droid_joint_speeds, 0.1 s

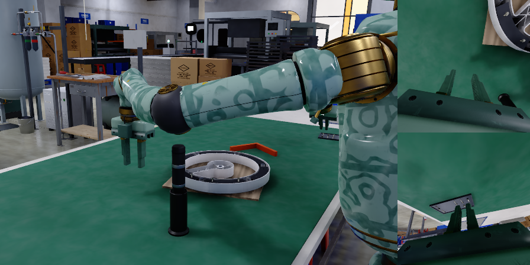R joints 77 67 -84 84 69 -90 -52, 542 -585 69, 21 -59 -78, 95 31 2, 12. L joints 80 39 -62 65 108 -117 -9, 612 340 97, -1 1 -100, -93 -36 1, 38. Torso joints 258. Base. Camera -174 830 417, 71 -66 -25, -68 -73 1

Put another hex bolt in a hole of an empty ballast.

[0.09, -0.14, -0.35, -0.70, -0.38, 0.64, -0.40, 0.89, -0.01, 0.00, 0.00, 0.00, -0.01, 0.01, -0.01, 0.66, 0.002, 0.000, 0.000, 0.00]
